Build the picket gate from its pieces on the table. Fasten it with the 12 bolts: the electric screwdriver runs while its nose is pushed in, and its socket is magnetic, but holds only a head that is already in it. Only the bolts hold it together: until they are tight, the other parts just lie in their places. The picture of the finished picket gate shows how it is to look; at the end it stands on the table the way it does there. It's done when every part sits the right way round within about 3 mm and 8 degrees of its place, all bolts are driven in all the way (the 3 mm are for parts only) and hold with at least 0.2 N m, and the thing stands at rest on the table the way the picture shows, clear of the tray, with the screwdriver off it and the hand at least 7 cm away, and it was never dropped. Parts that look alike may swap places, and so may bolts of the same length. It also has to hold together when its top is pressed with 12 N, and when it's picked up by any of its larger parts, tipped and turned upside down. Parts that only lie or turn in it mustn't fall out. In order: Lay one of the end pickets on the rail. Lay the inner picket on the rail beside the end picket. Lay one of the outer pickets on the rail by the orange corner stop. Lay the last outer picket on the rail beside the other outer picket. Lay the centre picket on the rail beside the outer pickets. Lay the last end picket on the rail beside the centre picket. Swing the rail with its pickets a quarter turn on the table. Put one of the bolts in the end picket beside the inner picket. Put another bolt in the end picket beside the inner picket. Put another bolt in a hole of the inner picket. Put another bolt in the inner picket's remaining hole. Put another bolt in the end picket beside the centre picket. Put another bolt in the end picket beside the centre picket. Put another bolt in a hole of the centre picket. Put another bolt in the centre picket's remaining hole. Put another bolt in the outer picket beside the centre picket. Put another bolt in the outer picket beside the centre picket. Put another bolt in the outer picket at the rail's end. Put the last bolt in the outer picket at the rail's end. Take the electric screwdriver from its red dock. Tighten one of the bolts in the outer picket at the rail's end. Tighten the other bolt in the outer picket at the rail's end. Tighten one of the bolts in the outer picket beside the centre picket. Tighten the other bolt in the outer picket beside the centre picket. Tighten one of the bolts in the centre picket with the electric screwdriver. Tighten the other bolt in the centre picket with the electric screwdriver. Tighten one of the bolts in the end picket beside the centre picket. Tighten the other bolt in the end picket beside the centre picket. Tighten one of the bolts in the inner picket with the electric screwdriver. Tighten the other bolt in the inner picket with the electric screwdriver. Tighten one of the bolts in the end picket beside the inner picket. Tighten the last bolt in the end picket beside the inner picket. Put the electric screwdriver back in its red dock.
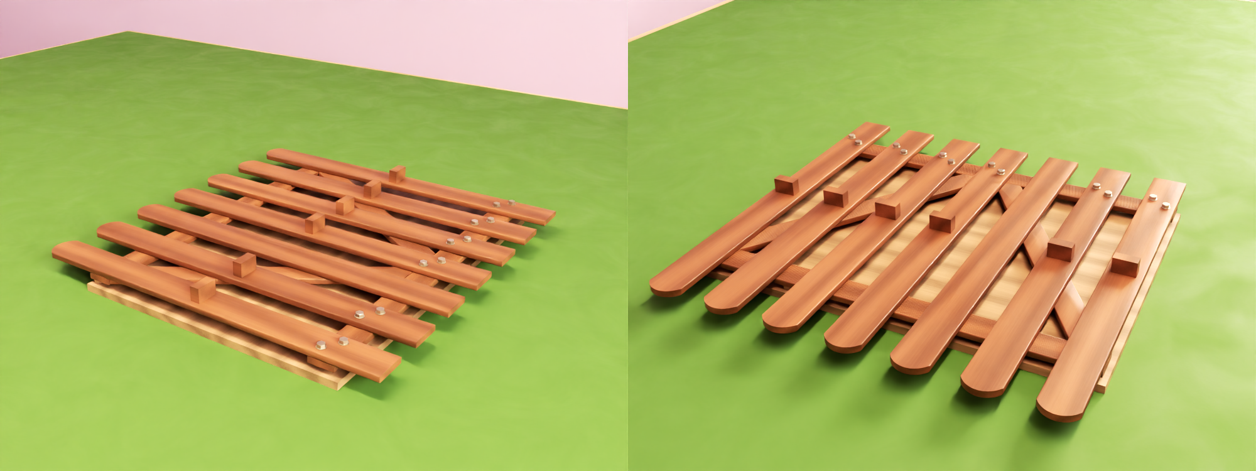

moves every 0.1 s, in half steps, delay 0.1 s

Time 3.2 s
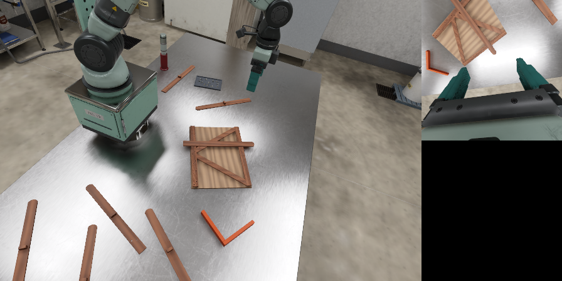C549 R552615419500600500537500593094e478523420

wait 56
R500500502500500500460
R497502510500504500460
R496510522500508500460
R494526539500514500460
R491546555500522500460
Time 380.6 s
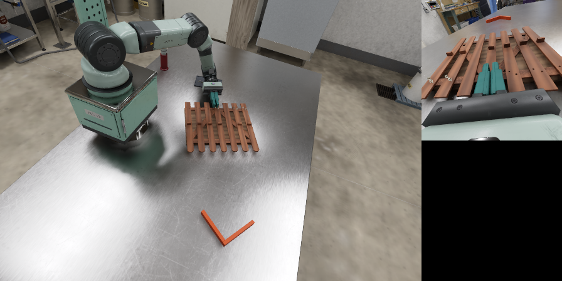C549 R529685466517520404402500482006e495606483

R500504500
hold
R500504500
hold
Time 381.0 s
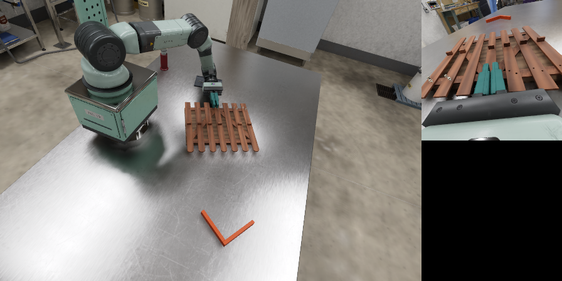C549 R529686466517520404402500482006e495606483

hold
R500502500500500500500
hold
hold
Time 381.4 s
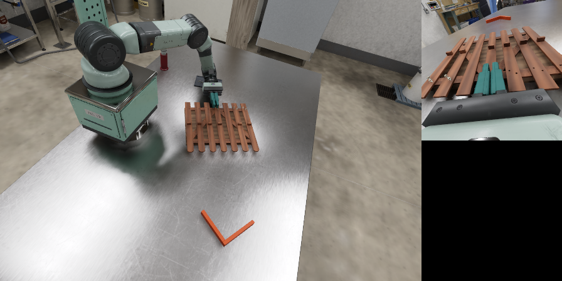C549 R529686466517520403402500483006e495607483

Re469496533
hold
hold
hold
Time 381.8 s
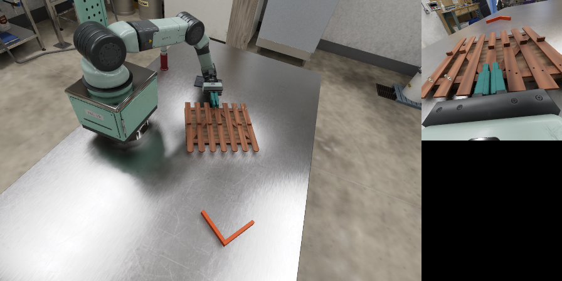C549 R529686466517520403402500483006e491606487

hold
hold
hold
hold
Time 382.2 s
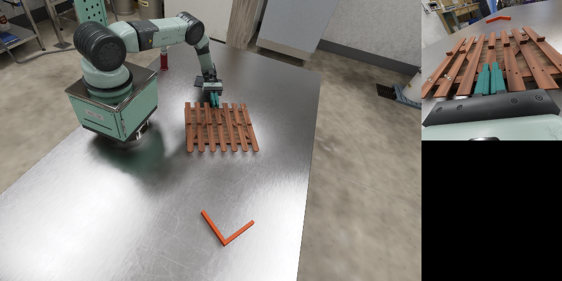C549 R529686466517520403402500483006e491606487

R500500500500500500514
R500500500500500500506
hold
hold
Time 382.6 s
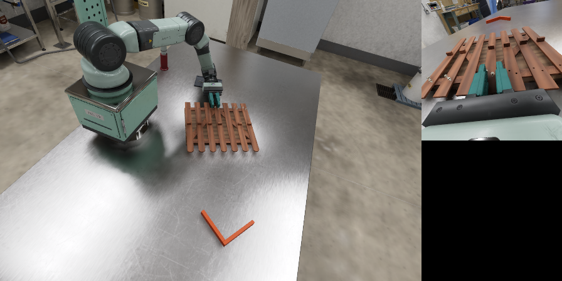C549 R529686466517519403402500483015e491606487

hold
hold
hold
hold
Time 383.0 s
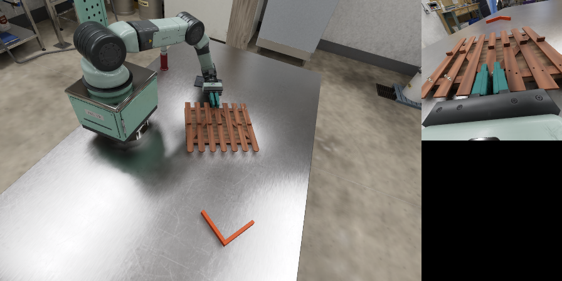C549 R529686466517519403402500483012e491606487

hold
hold
hold
hold
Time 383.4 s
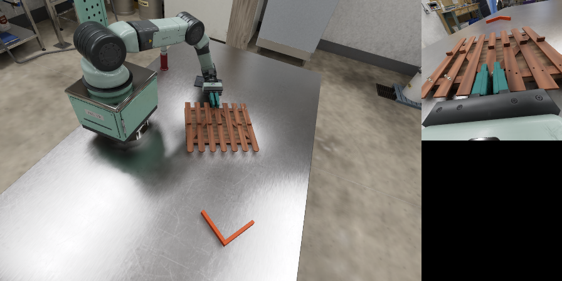C549 R529686466517519403402500483012e491606487

hold
hold
hold
hold
hold
